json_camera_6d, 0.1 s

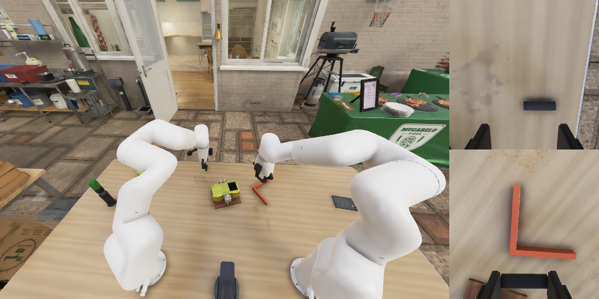R 208 153 851, 1 75 66, 57 54 -62, 48. L -132 88 1004, -1 75 66, 2 -66 75, 66. Camera 816, 0 -75 -66
{"right": {"position": [0.208, 0.153, 0.851], "rotation": [0.823, -0.382, 0.419, 0.567, 0.539, -0.623], "gripper": 0.048}, "left": {"position": [-0.132, 0.088, 1.004], "rotation": [-1.000, -0.022, 0.014, 0.025, -0.659, 0.752], "gripper": 0.066}}

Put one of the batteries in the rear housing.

{"right": {"position": [0.156, 0.154, 0.840], "rotation": [0.879, -0.315, 0.359, 0.477, 0.576, -0.664], "gripper": 0.038}, "left": {"position": [-0.132, 0.088, 1.005], "rotation": [-1.000, -0.023, 0.016, 0.027, -0.658, 0.753], "gripper": 0.066}}
